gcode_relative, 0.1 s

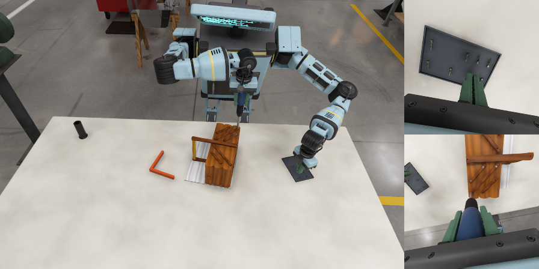R 351 25 1079, 0 0 -100, 0 -100 0, 34. L 493 326 793, 0 0 -100, 91 42 0, 2. Base. Camera 1283 -98 1823, -70 -4 -71, -5 100 0

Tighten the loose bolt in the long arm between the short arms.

T1 G91 G1 X0.0 Y0.0 Z0.0 A0.0 B0.0 C0.0 S0.6
T2 G91 G1 X0.0 Y0.0 Z1.0 A0.0 B0.0 C0.0 S0.2
